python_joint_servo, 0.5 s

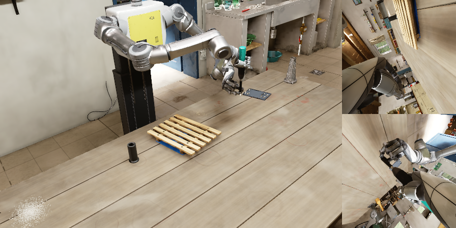R joints 78 21 -58 75 104 -47 -137, 742 200 325, 60 74 -29, -76 42 -49, 0, tips 25 82 120, 25 78 92, 6 49 79, -12 46 77. L joints 22 43 -44 109 -1 -20 -30, 692 163 179, 96 4 -28, -5 100 -3, 0, tips 19 -45 122, 20 -57 124, 7 -49 68, -11 -46 60. Torso joints 748. Base. Camera 1603 -912 876, -71 50 -50, 61 79 -7
right.servo_j([1.366, 0.372, -1.019, 1.304, 1.813, -0.827, -2.397])
right.gripper.move(0.000)
right.move_thumb(0.025, 0.082, 0.120)
right.move_index(0.025, 0.078, 0.092)
right.move_middle(0.006, 0.049, 0.079)
right.move_ring(-0.012, 0.046, 0.077)
left.servo_j([0.379, 0.751, -0.761, 1.900, -0.022, -0.350, -0.531])
left.gripper.move(0.000)
left.move_thumb(0.019, -0.045, 0.122)
left.move_index(0.020, -0.057, 0.124)
left.move_middle(0.007, -0.049, 0.068)
left.move_ring(-0.011, -0.046, 0.060)
torso.move(0.748)
base.move(0.000, 0.000, 0.000)

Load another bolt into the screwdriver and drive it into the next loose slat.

right.servo_j([1.411, 0.441, -1.167, 1.442, 1.630, -0.635, -2.043])
right.move_thumb(0.028, 0.096, 0.109)
right.move_index(0.025, 0.075, 0.090)
right.move_middle(0.005, 0.049, 0.075)
right.move_ring(-0.012, 0.047, 0.073)
left.servo_j([0.386, 0.761, -0.762, 1.912, -0.015, -0.360, -0.527])
left.move_thumb(0.024, -0.055, 0.118)
left.move_index(0.021, -0.050, 0.119)
torso.move(0.742)
